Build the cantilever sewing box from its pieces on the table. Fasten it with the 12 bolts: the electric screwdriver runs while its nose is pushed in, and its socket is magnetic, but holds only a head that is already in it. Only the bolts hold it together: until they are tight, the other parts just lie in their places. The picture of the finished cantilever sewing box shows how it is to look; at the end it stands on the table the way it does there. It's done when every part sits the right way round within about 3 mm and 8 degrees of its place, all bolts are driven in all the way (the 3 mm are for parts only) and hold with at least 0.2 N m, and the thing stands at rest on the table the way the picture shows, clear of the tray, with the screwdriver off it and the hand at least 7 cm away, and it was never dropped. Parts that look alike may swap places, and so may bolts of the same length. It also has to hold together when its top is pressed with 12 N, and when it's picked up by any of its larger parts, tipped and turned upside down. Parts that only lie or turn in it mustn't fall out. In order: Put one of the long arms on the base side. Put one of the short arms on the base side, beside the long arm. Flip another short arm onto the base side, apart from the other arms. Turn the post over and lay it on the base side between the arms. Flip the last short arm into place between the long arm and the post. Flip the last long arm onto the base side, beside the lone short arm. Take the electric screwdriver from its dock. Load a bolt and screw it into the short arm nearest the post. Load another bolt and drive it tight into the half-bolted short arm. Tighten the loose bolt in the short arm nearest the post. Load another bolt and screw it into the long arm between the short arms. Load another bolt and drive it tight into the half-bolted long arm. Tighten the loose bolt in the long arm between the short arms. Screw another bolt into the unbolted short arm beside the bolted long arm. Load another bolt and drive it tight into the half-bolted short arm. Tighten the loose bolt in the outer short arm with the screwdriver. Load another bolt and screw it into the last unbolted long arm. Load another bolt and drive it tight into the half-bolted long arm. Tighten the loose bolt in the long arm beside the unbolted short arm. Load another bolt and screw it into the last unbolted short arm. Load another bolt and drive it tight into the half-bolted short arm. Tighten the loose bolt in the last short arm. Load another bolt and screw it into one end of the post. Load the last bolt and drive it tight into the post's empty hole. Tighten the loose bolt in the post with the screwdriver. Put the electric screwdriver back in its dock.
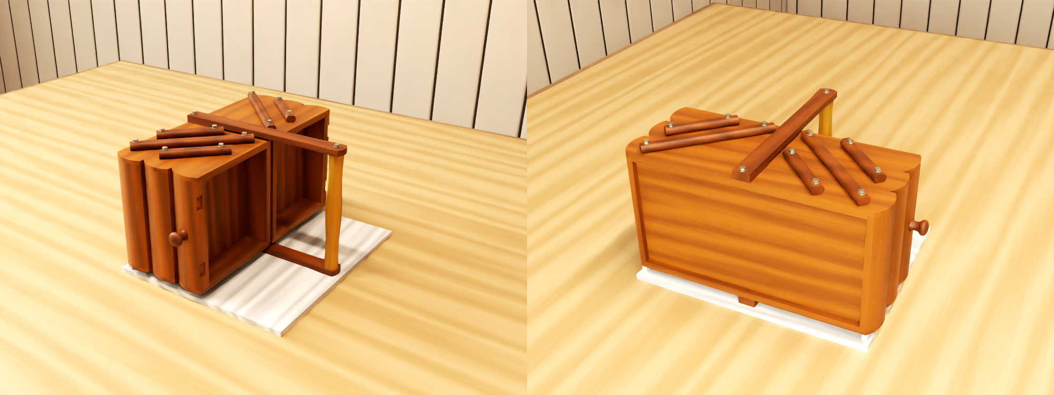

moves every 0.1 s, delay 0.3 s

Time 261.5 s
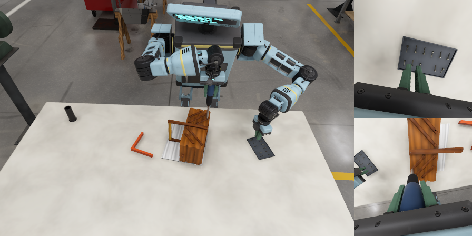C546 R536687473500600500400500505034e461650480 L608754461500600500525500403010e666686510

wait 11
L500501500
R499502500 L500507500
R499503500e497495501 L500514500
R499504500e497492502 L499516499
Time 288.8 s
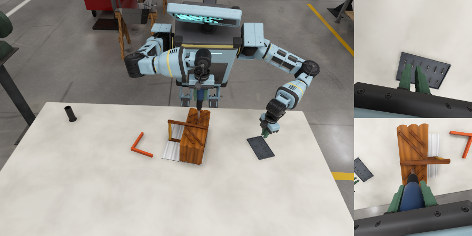C546 R523687466501600500400501505034e449649483 L618754464500600500529500404011e671683518

hold
hold
hold
hold
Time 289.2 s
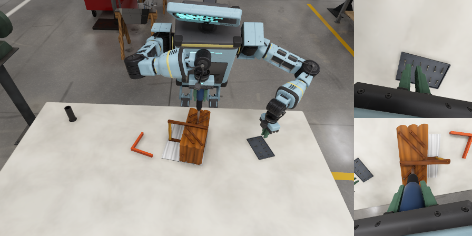C546 R523687465500600499400501505034e450650483 L618753464500600500529500404011e671682518

hold
R500501501
R501500501
R501500502
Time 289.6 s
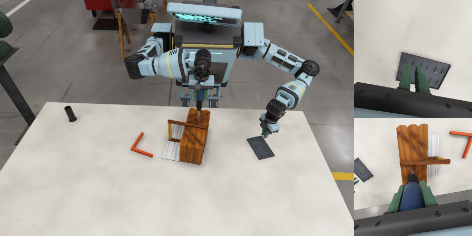C546 R523687465500600499400501505034e450650483 L618754464500600500529500404011e671683518

R501500502
R500499501
R500499500501500500500
R499499499
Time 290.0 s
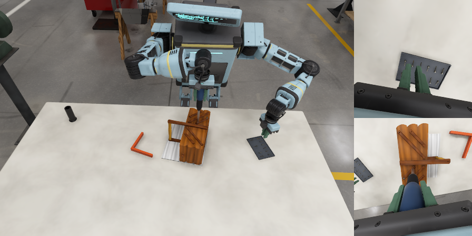C546 R523687466500600499400500505034e450650482 L618754464500600500529500404011e671683518

hold
R499500500
R500500500
R501500500
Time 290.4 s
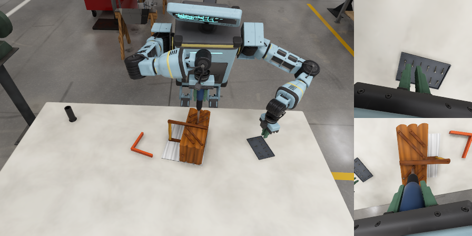C546 R523687465500600500400500505034e450650482 L618754464500600500529500404011e671683518

R502500500
hold
R500500501
hold
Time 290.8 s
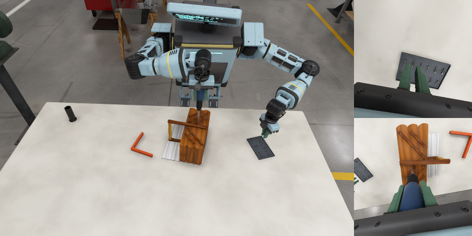C546 R523687465500600500400500505034e450650482 L618754464500600500529500404011e671683518

hold
hold
hold
hold
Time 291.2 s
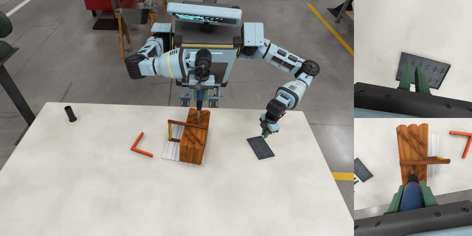C546 R523687466500600499400500505034e450650482 L618754464500600500529500404011e671683518

Re506525495
hold
hold
hold
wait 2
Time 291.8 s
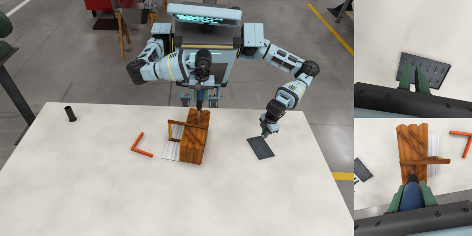C546 R523687466500600499400500505034e452657481 L618754464500600500529500404011e671683518

hold
hold
hold
hold
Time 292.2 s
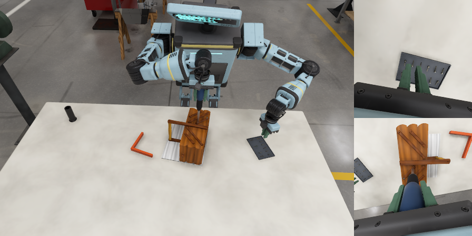C546 R523687466500600499400500505034e452657481 L618754464500600500529500404011e671683518

hold
hold
hold
hold
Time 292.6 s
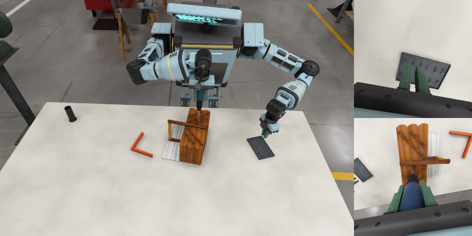C546 R523687466500600499400500505034e452657481 L618754464500600500529500404011e671683518

hold
hold
hold
R500500500 L500501500
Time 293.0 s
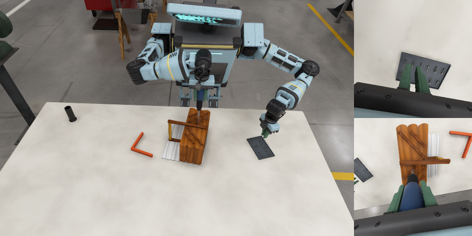C546 R523687466500600499400500505034e452657481 L618754464500600500529500404011e671683518

R500501500 L500507500500499500500
R499502500e497496501 L500514499
R499503500e496493502 L499516499500499500500
R500504500e496493502 L499515499499499500500
R500504500 L500513500
Re498494501 L500512500500499500500
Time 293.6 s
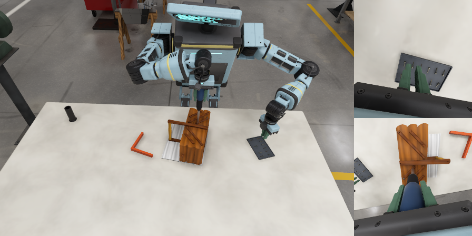C546 R523687465500600499400500505034e451656481 L618757464500600500530500405011e671684518

Re497491502 L500509499
Re498492502 L500508500
Re498493502
Re498493502
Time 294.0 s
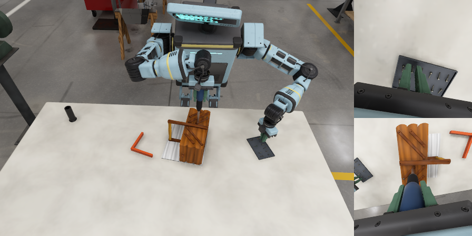C546 R523688465500600500400500505034e450653482 L618762464500600500531500405011e670686517

hold
R500503500e498494501
L500501500
hold
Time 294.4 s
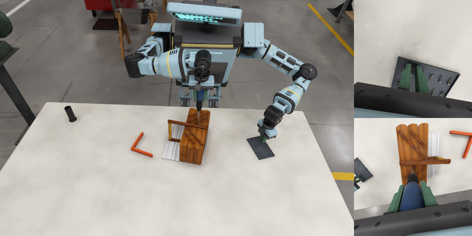C546 R523688465500600500400500505034e449649483 L618764464500600500531500405011e669687517

hold
R500504500
hold
hold
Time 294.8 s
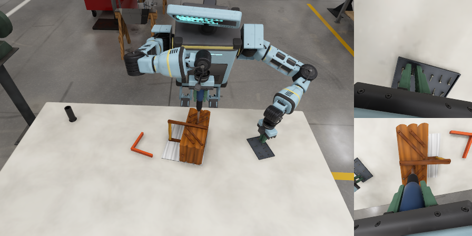C546 R523687465500600499400500505034e449647483 L618764464500600500531500405011e670688517

hold
hold
hold
hold
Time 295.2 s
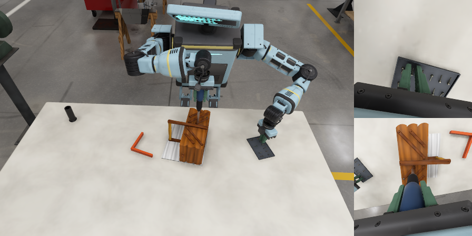C546 R523688465500600500400500505034e449647483 L618765464500600500531500405011e670688517

R499503500
hold
hold
R500503500
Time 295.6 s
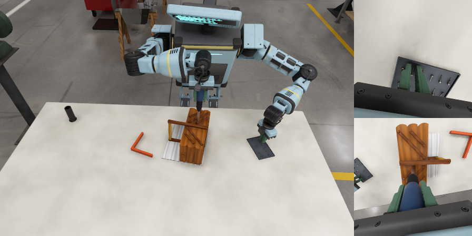C546 R523688465500600500400500505034e449647483 L618765464500600500531500405011e670688517

hold
hold
hold
hold
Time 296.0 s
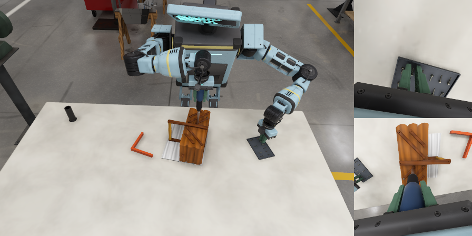C546 R523688465501600500400501505034e449647483 L618765464500600500531500405011e670688517

hold
hold
R500503500 L499500499
hold
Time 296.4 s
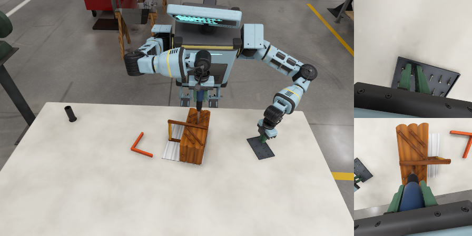C546 R523688465500600500400500505034e449647483 L618765464500600500531500405011e670688517

R499504500 L499501499
L499502499500500500489
hold
R500503500
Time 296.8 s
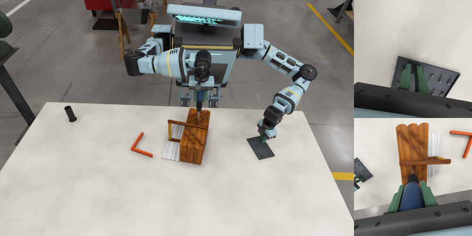C546 R523688465500600500400500505034e449647483 L618765464500600500531500405011e670688517

hold
hold
hold
hold
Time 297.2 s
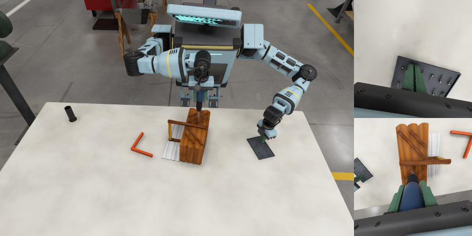C546 R523688465501600500400501505034e449647483 L617765464500600500531500405002e669688517

hold
R500503500
hold
hold
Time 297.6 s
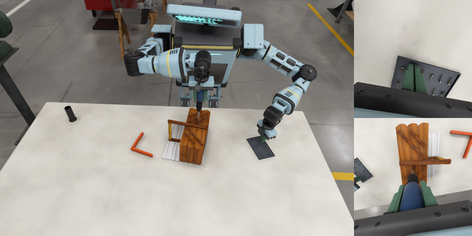C546 R523688465500600500400500505034e449647483 L617765464500600500531500405002e669688517

L500498500
R500503500 L500496500
L500491499
L500488499
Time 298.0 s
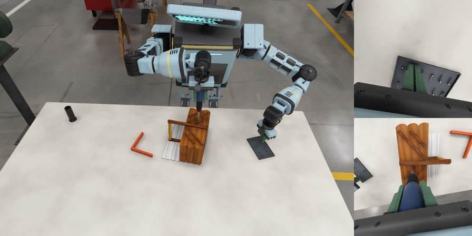C546 R523688465500600500400500505034e449647483 L617765464500600500531500405002e669688517

L500490500
R499503500
L500499500
R500503500
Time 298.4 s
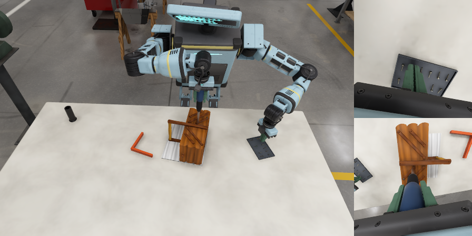C546 R523689465500600500400500505034e449647483 L617762463500600500531500405002e670687517

hold
R500504500
hold
hold
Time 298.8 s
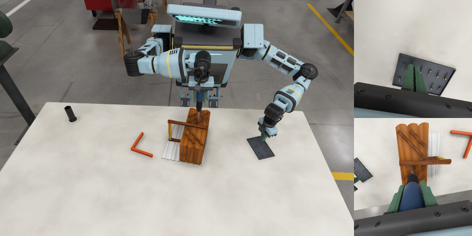C546 R523689465500600500400500505034e449648483 L617760464500600500531500405002e670687517

hold
hold
hold
hold
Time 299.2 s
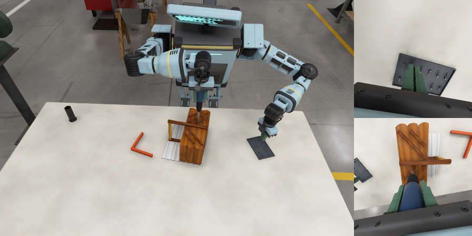C546 R523689465500600500400500505034e449648483 L617760464500600500531500405002e670687517

hold
R499504500
hold
hold
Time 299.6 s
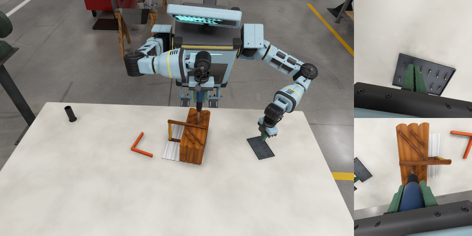C546 R523689465500600500400500504034e449648483 L617760464500600500531500405002e670687517

hold
R500504500
hold
hold
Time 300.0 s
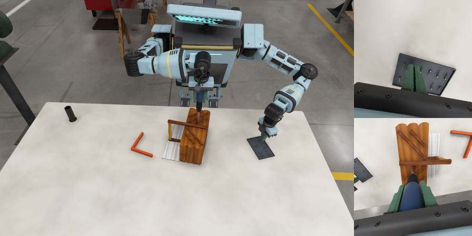C546 R523689465501600500400501505034e449648483 L617760464500600500531500405002e670687517

hold
hold
hold
hold
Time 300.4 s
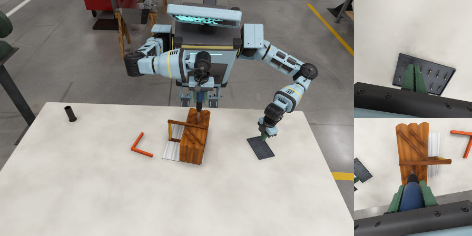C546 R523689465500600500400500505034e449648483 L617760464500600500531500405002e670687517

hold
hold
hold
hold
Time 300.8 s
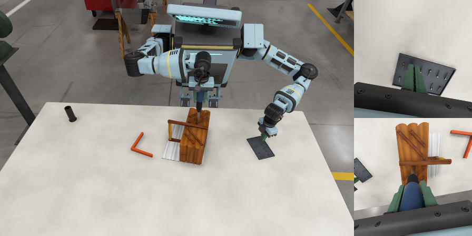C546 R523689465500600500400500505034e449648483 L617760464500600500531500405002e670687517

hold
hold
hold
hold
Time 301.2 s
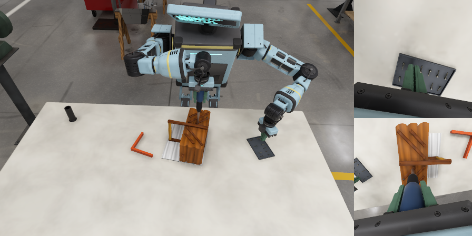C546 R523689465500600500400500505034e449648483 L617760464500600500531500405002e670687517

hold
hold
R500501500
R500497500
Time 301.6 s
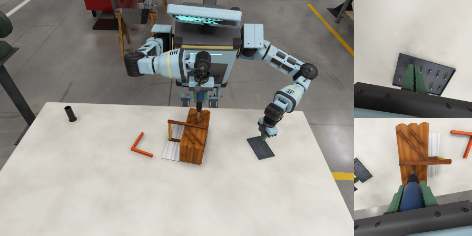C546 R523689465500600500400500505034e449648483 L617760464500600500531500405002e670687517

R499492500
R501488501
R507485505
R515489509
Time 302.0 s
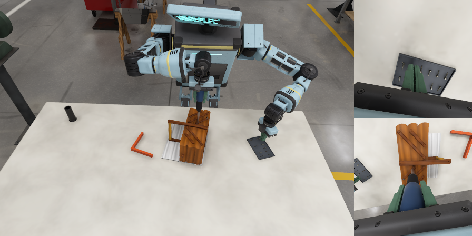C546 R523688465500600500400500505034e449647483 L617760464500600500531500405002e670687517

R521494512
R522497512
R519499511
R515501509 L500500500
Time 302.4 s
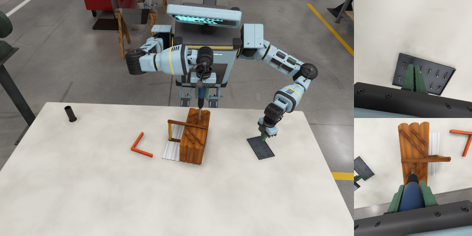C546 R526684467500600500400500505034e452645483 L617760463500600500531500405002e670687517

R510504506
R506506504
R503504502
hold
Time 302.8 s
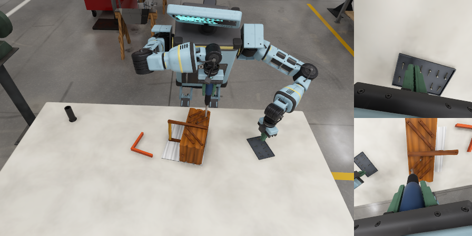C546 R534684472500600500400500505034e459644481 L617760463500600500531500405002e670687517

hold
hold
hold
hold
hold
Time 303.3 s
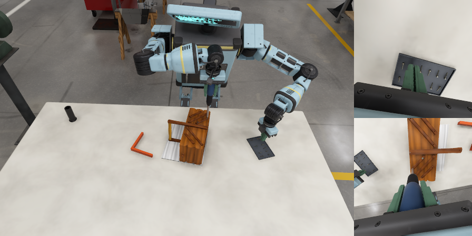C546 R536686473500600500400500505034e460645481 L617760463500600500531500405002e670687517

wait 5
R500501500
R500502501
R500502501
R500501500
R500502500
R500502500
R500501500
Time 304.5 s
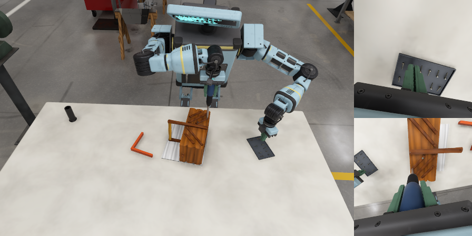C546 R536687473500600500400500505034e460645481 L617760463500600500531500405002e670687517

R500499500
hold
hold
hold
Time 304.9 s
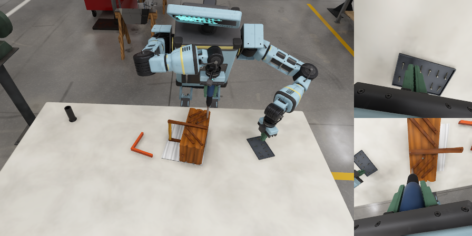C546 R536687473500600500400500505034e460646481 L617760463500600500531500405002e670687517

hold
hold
hold
hold
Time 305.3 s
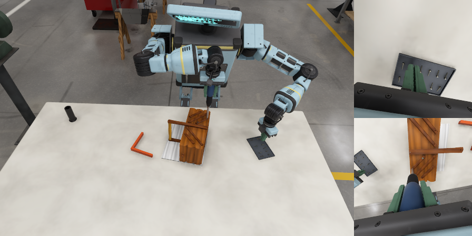C546 R536687473500600500400500505034e460646481 L617760463500600500531500405002e670687517

hold
R500501500
R500502500
R500503500
R500504500
hold
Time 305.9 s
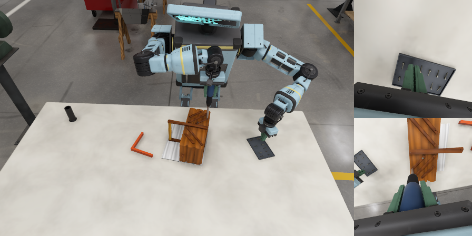C546 R536687473500600500400500505034e460646481 L617760463500600500531500405002e670687517

hold
hold
R500502500
hold
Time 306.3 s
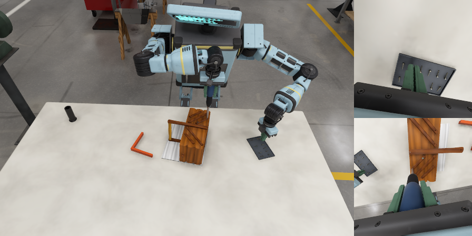C546 R536688473500600500400500505034e460646481 L617760463500600500531500405002e670687517

hold
hold
hold
hold
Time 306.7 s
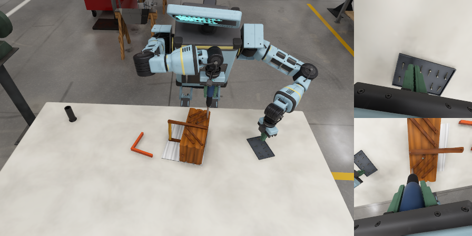C546 R536688473500600500400500505034e460646481 L617760463500600500531500405002e670687517

hold
hold
R500503500
R500504500
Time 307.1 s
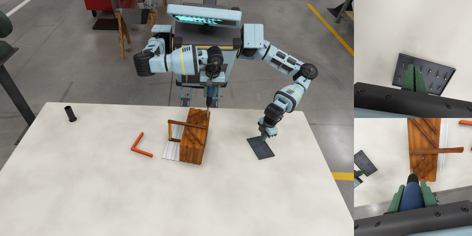C546 R536688473500600500400500505034e460646481 L617760463500600500531500405002e670687517

R500505500
hold
hold
hold
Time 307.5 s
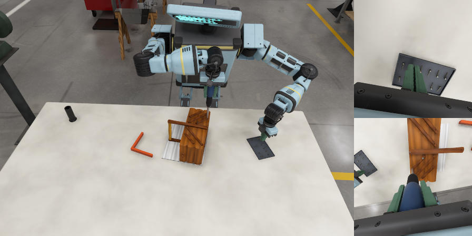C546 R536688473500600500400500505034e460646481 L617760463500600500531500405002e670687517

R500504500
hold
hold
hold
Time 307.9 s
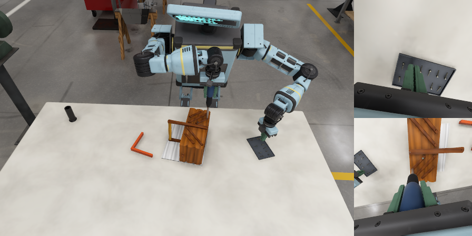C546 R536688473500600500400500505034e460646481 L617760463500600500531500405002e670687517

hold
hold
hold
R500504500
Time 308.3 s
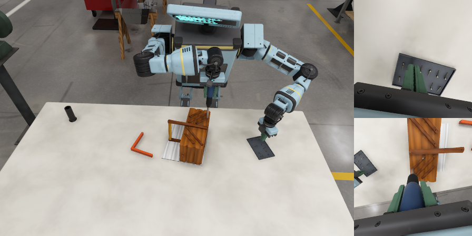C546 R536689473500600500400500505034e460646481 L617760463500600500531500405002e670687517

hold
hold
hold
hold
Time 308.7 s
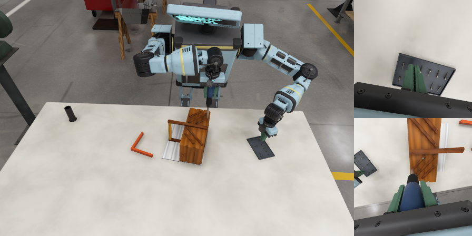C546 R536689473500600500400500505034e460646481 L617760463500600500531500405002e670687517

R500504499
hold
hold
hold
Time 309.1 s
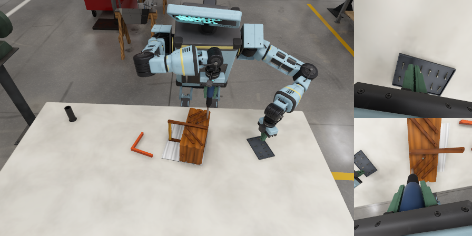C546 R536689473500600500400500505034e460646481 L617760463500600500531500405002e670687517

hold
R500504500
hold
hold
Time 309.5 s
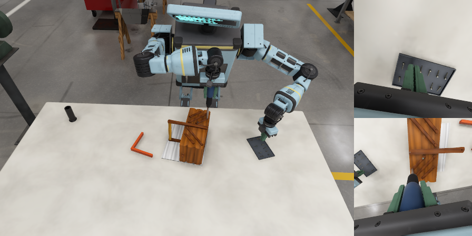C546 R536689473500600500400500505034e460647481 L617760463500600500531500405002e670687517

hold
hold
hold
hold
